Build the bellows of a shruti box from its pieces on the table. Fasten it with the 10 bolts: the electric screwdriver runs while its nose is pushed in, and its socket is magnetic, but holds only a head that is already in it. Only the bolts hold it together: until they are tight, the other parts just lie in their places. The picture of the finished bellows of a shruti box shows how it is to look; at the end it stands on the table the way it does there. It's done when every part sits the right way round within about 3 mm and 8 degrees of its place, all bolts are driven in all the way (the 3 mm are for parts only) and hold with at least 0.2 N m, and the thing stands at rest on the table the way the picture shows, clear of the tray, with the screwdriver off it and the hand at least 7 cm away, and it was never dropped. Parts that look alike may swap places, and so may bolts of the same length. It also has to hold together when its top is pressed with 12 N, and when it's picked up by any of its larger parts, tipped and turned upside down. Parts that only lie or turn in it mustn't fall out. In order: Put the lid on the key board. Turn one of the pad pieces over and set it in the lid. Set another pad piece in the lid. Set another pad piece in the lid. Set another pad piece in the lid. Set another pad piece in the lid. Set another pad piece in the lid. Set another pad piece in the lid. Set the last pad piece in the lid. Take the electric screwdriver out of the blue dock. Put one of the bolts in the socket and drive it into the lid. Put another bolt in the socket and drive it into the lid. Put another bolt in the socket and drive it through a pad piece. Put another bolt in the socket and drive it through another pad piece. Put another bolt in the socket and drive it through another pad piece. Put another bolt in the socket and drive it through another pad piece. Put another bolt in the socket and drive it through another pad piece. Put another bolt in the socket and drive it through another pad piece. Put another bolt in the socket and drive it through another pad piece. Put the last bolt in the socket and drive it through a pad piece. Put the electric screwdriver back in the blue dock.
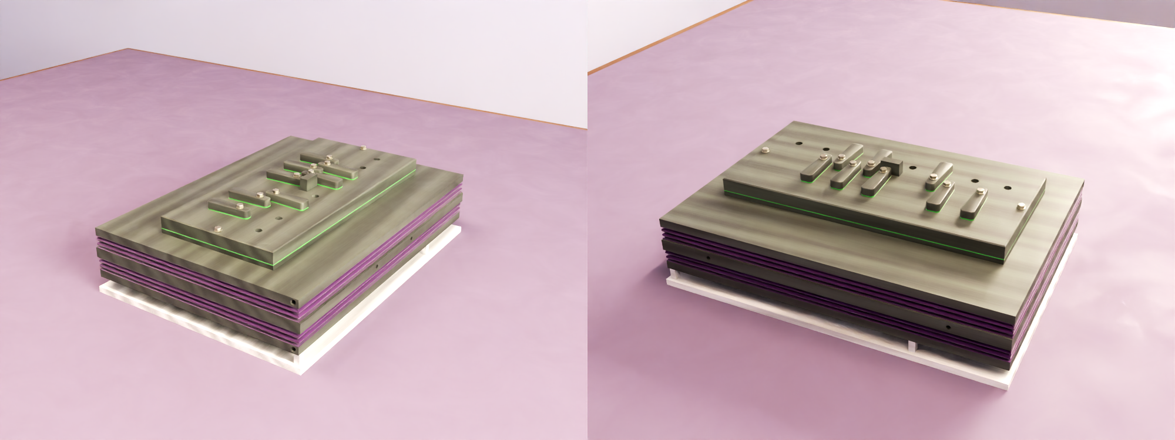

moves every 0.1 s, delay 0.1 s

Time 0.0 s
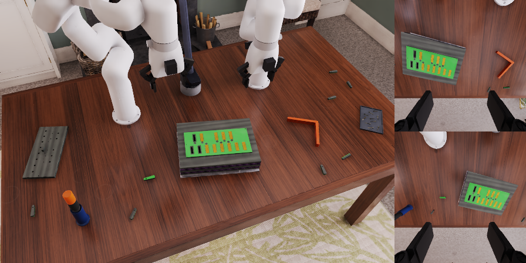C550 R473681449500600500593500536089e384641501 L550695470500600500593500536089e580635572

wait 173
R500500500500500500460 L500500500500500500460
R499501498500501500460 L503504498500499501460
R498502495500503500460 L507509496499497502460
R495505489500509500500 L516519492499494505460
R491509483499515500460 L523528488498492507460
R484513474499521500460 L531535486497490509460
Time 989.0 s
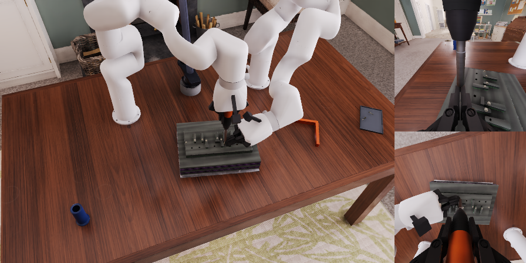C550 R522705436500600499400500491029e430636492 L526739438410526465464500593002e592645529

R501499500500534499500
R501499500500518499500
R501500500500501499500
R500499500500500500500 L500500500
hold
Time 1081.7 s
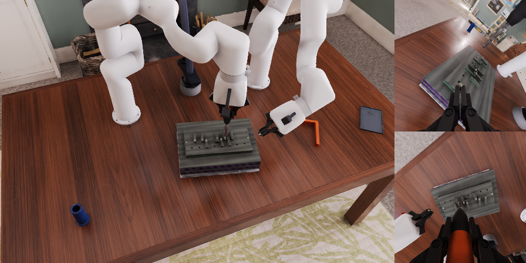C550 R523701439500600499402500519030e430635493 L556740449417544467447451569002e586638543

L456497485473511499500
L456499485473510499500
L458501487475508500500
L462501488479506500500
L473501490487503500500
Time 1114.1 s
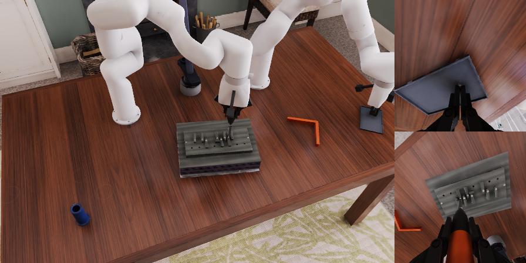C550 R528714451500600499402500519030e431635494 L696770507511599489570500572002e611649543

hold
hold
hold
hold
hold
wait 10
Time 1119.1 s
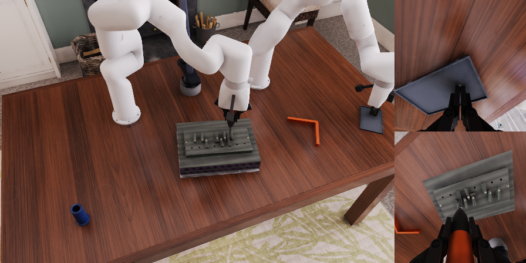C550 R528719451500600499402500519030e432636493 L696770507511599489570500572002e611649543

R500502500
R500499500
hold
hold
hold
hold
hold
R500500500
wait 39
R500502500
R500503500
R500504500
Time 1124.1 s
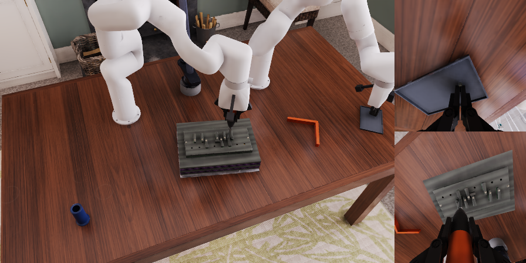C550 R528719451500600499402500519030e432636493 L696770507511599489570500572002e611649543

R499505500
R498505501
hold
R498505501
hold
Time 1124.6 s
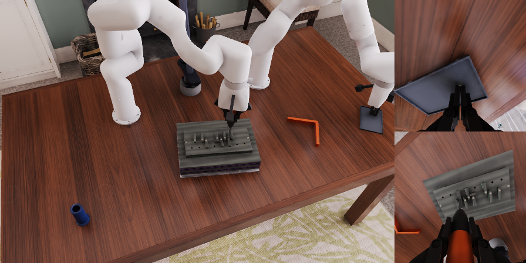C550 R528719451501600499402501519030e431635493 L696770507511599489570500572002e611649543

R498505501
hold
hold
R499505500
R499506500
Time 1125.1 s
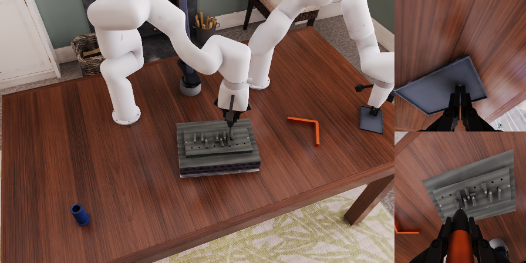C550 R528719451501600498402501519030e431635494 L696770507511599489570500572002e611649543

hold
hold
hold
hold
R498506500
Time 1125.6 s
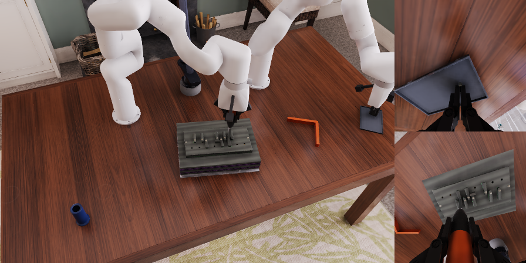C550 R528720451501600499402501519030e431635493 L696770507511599489570500572002e611649543

hold
hold
hold
hold
hold
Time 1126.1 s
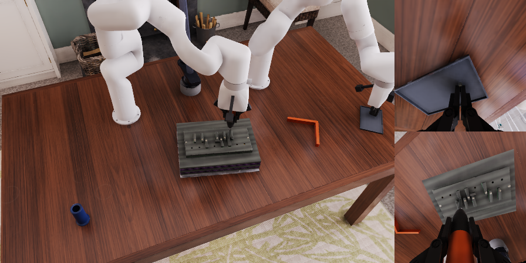C550 R528720451501600499402501519030e431635494 L696770507511599489570500572002e611649543

R499506501
hold
hold
hold
R498505500
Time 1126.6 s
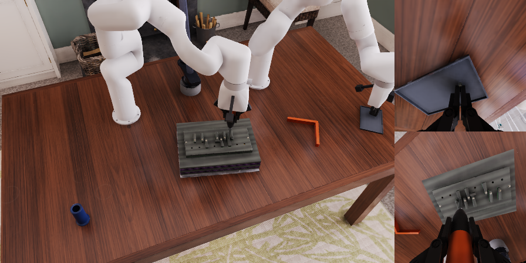C550 R528720451501600498402501519030e431635493 L696770507511599489570500572002e611649543

hold
hold
hold
hold
hold
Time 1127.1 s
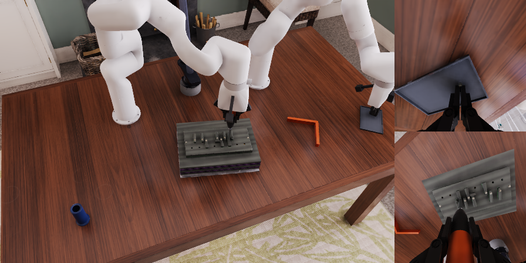C550 R528720451501600499402501519030e431635493 L696770507511599489570500572002e611649543

hold
hold
hold
hold
hold
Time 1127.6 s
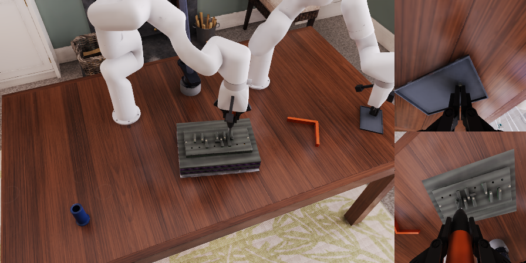C550 R528720451501600499402501519030e431635493 L696770507511599489570500572002e611649543

hold
hold
hold
hold
hold
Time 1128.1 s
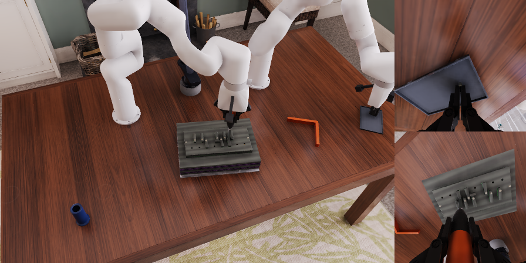C550 R528720451501600499402501519030e431635493 L696770507511599489570500572002e611649543

hold
hold
hold
hold
hold
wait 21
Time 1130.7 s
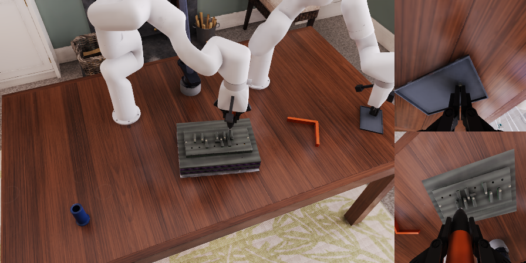C550 R528720451501600499402501519030e431635493 L696770507511599489570500572002e611649543

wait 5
R499505500
hold
R499506501
hold
hold
R498505500
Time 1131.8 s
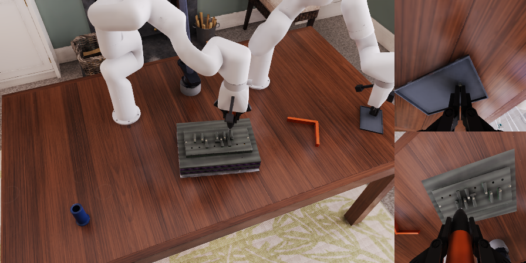C550 R528721451501600499402501519030e432636493 L696770507511599489570500572002e611649543

hold
hold
hold
R498506501
hold
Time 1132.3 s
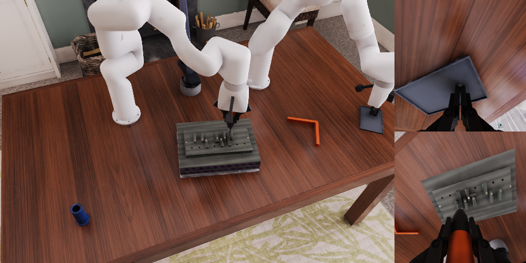C550 R528721451501600499402501519030e431635493 L696770507511599489570500572002e611649543

hold
hold
R499506500
hold
hold
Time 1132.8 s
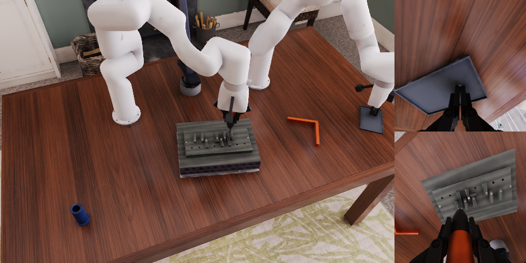C550 R528721451501600499402501519030e431635493 L696770507511599489570500572002e611649543

hold
R498506501
hold
hold
hold
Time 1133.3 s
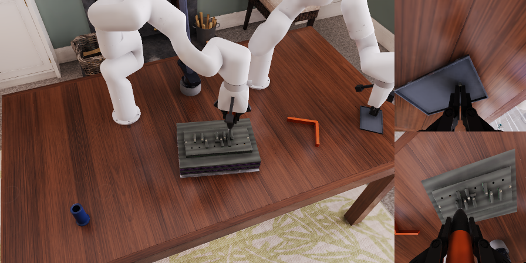C550 R528721451501600498402501519030e432636493 L696770507511599489570500572002e611649543

R498506501
hold
hold
hold
hold
hold
R499506501
hold
hold
R498506501
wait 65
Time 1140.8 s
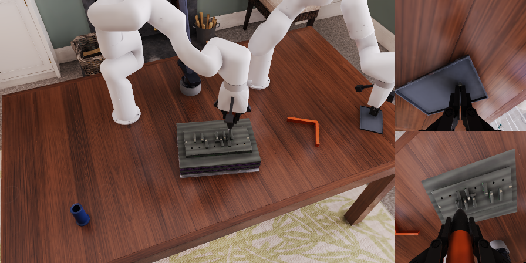C550 R528721451501600498402501519030e432636493 L696770507511599489570500572002e611649543

hold
R499505500 L500499500
R500504500 L500497499
R500501500 L497491499500502500500
R501497500 L494485497500505500500
R501491498500499500500 L488481495499510501500
R501484496500497500500 L479482492499517502500
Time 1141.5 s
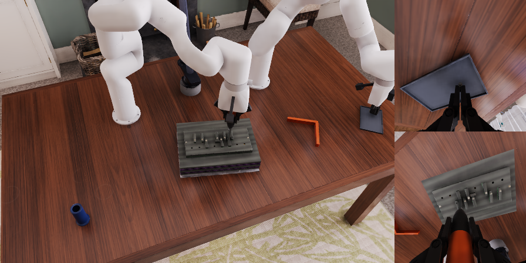C550 R528720451500600499402500519030e432636493 L695767507511599489572500570002e609647544

R497473487500493500500 L472485490498523502500
R492468476500487500500 L469489487497527502500
R489469468500483500500 L467492487496528502500
R492469467500481500500 L466492487495529502500
R495475474500484500500 L466491486495529501500
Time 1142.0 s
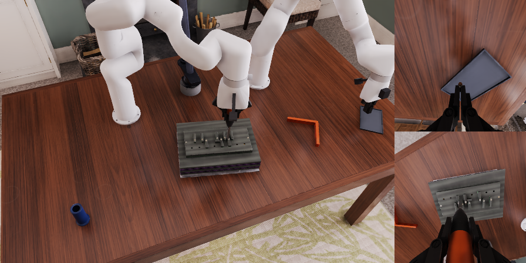C550 R526710444500600499400500505030e431635492 L683760502503598483591504540002e601642549

R496483481500489500500 L466491486494529500500
R498493492500494500500 L467490486493528500500
R499497497 L467492486493528500500
L466492485492529499500
L466493485492528498500
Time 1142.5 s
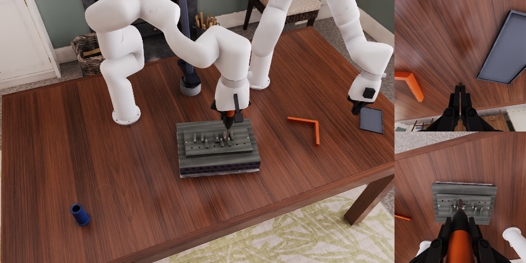C550 R524701434501600499401500484030e432636490 L664755493491596473599505484002e593638552

L467494487491527498500
L464494486490528498500
L464494486489528497500
L464493484489527496500
L464494484489527496500
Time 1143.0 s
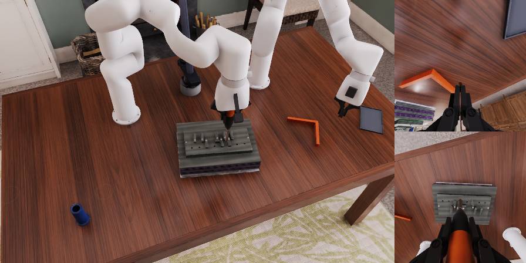C550 R524701434501600499401500484030e432636490 L646751486479591465578494438002e585636553

L466494486488526496500
L466494487487526495500
L466494486486525495500
L465494485486525495500
L465495486486525494500
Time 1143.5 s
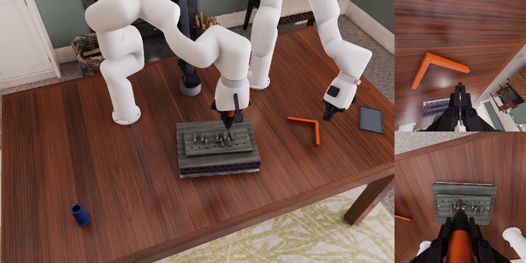C550 R524701434501600499401500484030e432636490 L630749479470586458545474414002e578634554

L465494485485524493500
L464494485484523493500
L463494485483523494500
L465495485483523493500
L466496485483522492500
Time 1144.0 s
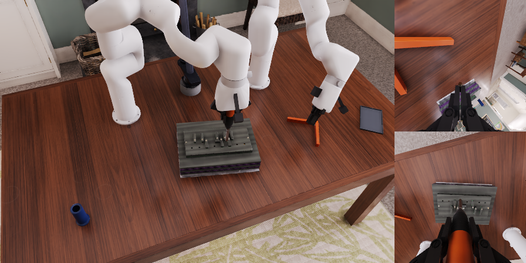C550 R524701434501600499401500484030e432636490 L609745470459577451497445416002e572634555

L464495486482522492500
L464495487481521492500
L463494487481521492500e490500500
L463496487481520491500
L465497487480519491500
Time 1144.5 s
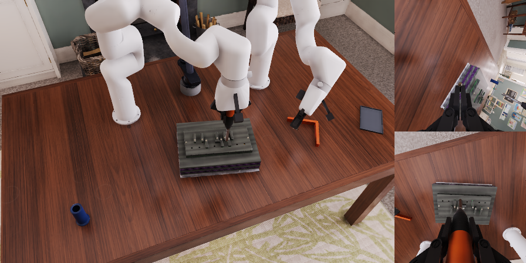C550 R524701434501600499401500484030e432636490 L591743462450567446459426446002e568634556

L466499488480518491500
L466498487479518491500
L464497487478518490500
L466497487478516490500
L464497487478516489500
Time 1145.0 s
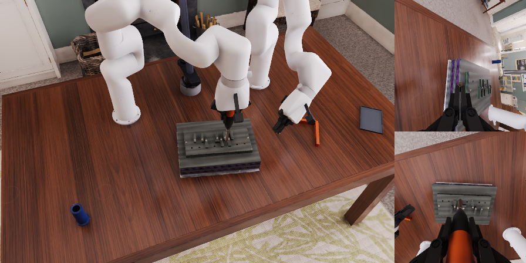C550 R524701434501600499401500484030e432636490 L574742456442557442437423487002e568634554

L465497487478515489500
L464496486476515489500
L465496485476514490500
L465496485476514489500
L464497484476513489500
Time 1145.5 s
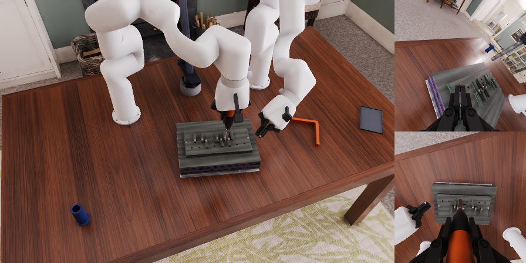C550 R524701434501600499401500484030e432636490 L556740449436545438426442535002e571634550

L464499485476512489500
L466499486476510489500
L467499486477509489500
L470500487480508491500
L475500487485505493500
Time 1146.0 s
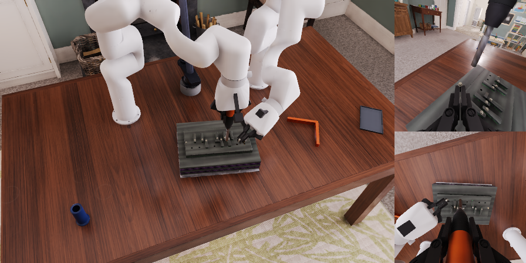C550 R524701434501600499401500484030e432636490 L538739440429531437430480568002e578637541

L481500489491503496500
L487500492
L493502495
L497501497
L499501499
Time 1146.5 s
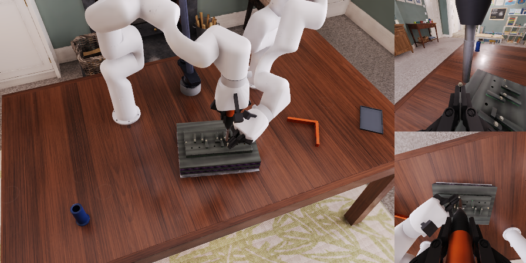C550 R524701434501600499401500484030e432636490 L527739435427526436434499575002e582640534

Le503501500
hold
hold
hold
hold
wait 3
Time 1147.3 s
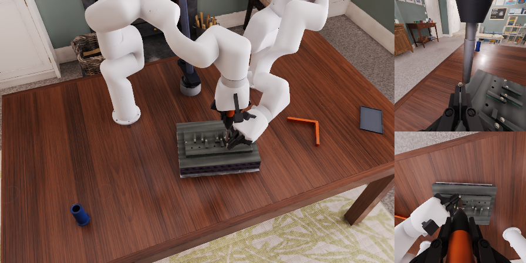C550 R524701434501600499401500484030e432636490 L527739434427526436434499575002e582640533

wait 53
R501500498
R502501496
R502502494
R501503495
R500504497
R500504500
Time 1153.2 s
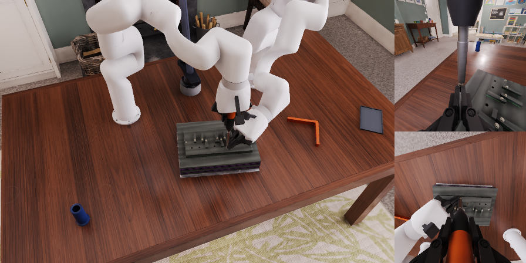C550 R524702432501600499401501484030e433636489 L527739434427526436434499575002e582640533

R500502501
R500501501
R500501500
hold
R500502500
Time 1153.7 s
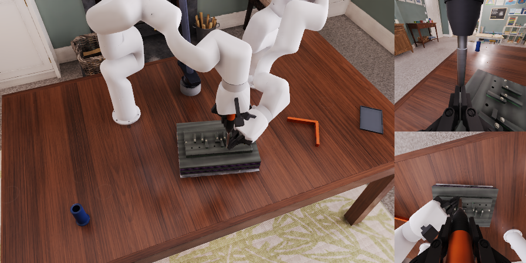C550 R524704432501600499401501484030e433636489 L527739434427526436434499575002e582640533

L500499500
R500499500 L500499500
L500499500
hold
hold
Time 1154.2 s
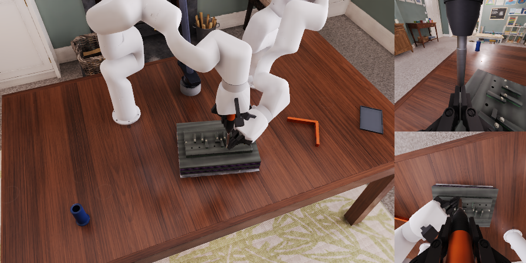C550 R524704432501600499401500484030e433637489 L527739434427526436434499575002e582640534

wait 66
R500499500500503500500
R501499500500510500500
R501500500
R500500500500490500500
R499500500500472500500
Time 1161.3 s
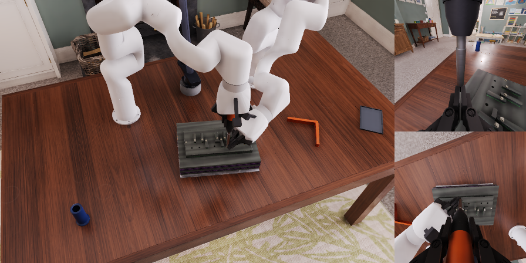C550 R525704432501600499400500491030e433637488 L527739434427526436434499575002e582640534

R499500499500464500500
R500500499500461500500
R500500500500462500500
R500500500500461500500
R500499500500462500500
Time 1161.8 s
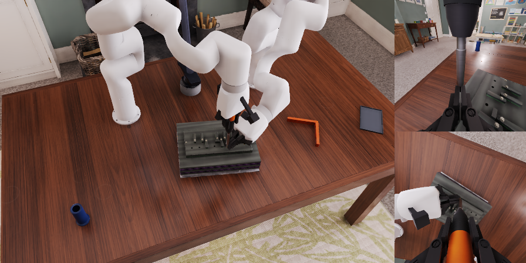C550 R524704432501600499422500437030e433637488 L527739434427526436434499575002e582640534

R500498500500461500500
R500499500500462500500
R500499500500469500500
R500499500500487500500
R500500500500502500500
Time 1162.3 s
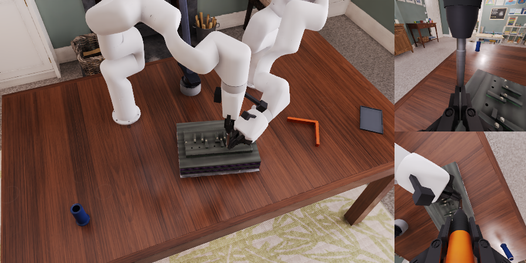C550 R524704432502600500477500403030e433637488 L527739434427526436434499575002e582640534

R500500500500508500500
R500500500500507500500
R500499500
R500498500
hold
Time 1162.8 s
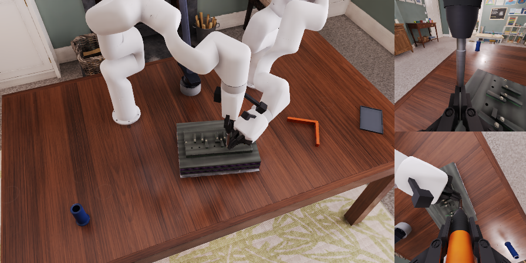C550 R524704432502600500471501404030e433637488 L527739434427526436434499575002e582640534

hold
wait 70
L500501500500500500514
L500501500500500500510
hold
L500500500
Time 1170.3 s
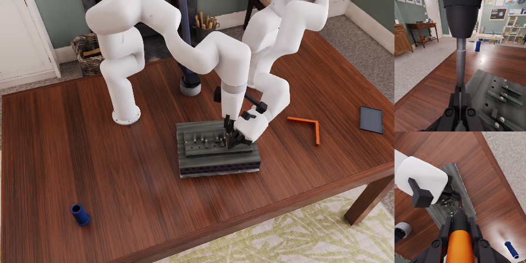C550 R525704432502600500471500404030e433637488 L527739434427525436434499575002e583640533

hold
hold
hold
L502499501
L505499503
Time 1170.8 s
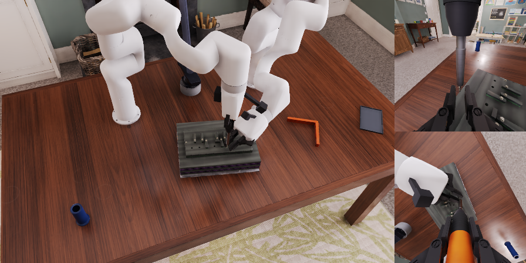C550 R525704432502600500471500404030e433637488 L527740434427526436434499575016e583640533

L512499508
L519498512
R502501505 L530497514
R505503511 L537494514
R510506524 L546492516
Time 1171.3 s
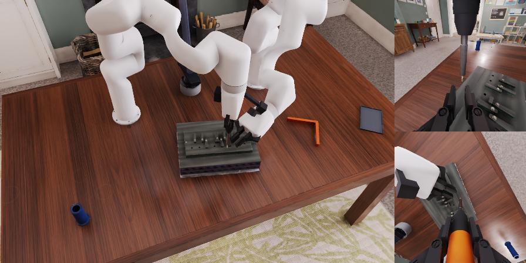C550 R525704432502600500471501404030e433637488 L534738439427526436434499575016e580638539

R512509532 L547489517
R513512538500500501500 L549488516
R511513536 L548488515
R508513529 L550487516
R505512518 L547487516
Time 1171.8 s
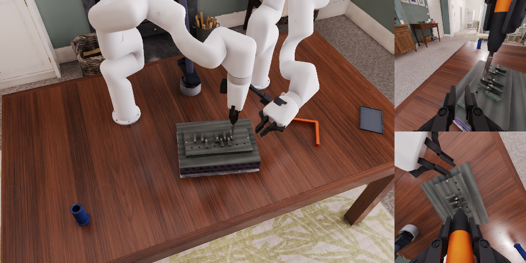C550 R530710448501600500471500404030e433636492 L559733447428526436433499574016e576635548

R501509508 L550487516
R500506502 L549488515
L543490514
L534492511
R500499500 L520495507
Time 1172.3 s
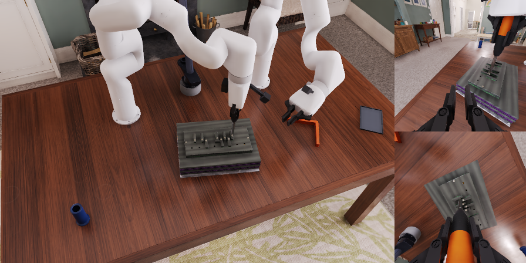C550 R531714453501600500471500404030e432636492 L583727456428526436433499574016e578635552

L512498503
L502500501
hold
hold
L500500500
hold
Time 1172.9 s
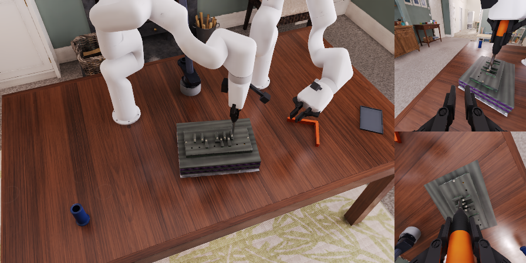C550 R531714453501600500471500404030e432636492 L588726458427526436434499575016e580635552

hold
hold
hold
hold
hold
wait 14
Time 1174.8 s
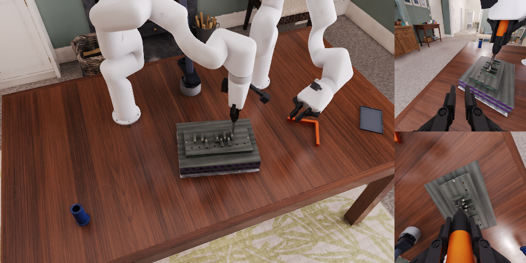C550 R531714453501600500471500404030e432636492 L588726458427526436434499575016e580635552

hold
hold
hold
hold
hold
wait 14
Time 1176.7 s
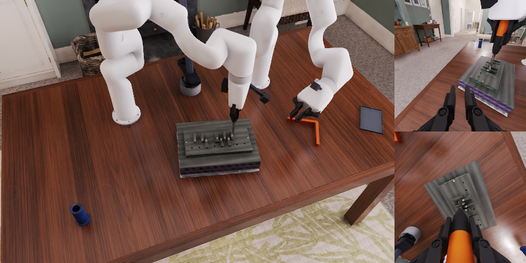C550 R531714453501600500471500404030e432636492 L588726458427526436434499575016e580635552

hold
hold
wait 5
R502501501
R503502501500500501500
R502502501
